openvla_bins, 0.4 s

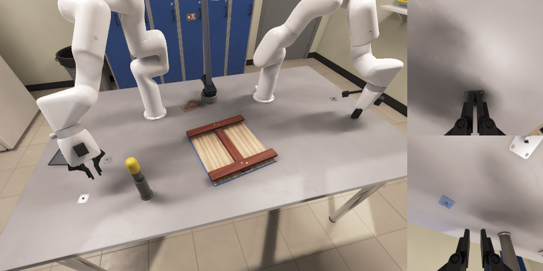R -399 128 673, 25 89 39, 74 -43 52, 18. L 811 -117 986, 2 71 71, 66 -54 52, 6. Camera 658, -2 -71 -71

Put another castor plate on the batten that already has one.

93 170 120 186 89 146 51 128 128 128 128 128 128 1
